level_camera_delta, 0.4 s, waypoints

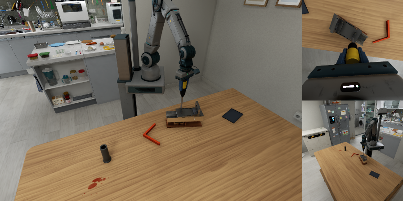R 195 520 846, 1 100 -1, -79 0 -61, 34. Base. Camera 811, -1 59 81, 100 2 0

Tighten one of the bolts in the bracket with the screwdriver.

R531459508500500500490 B500500500
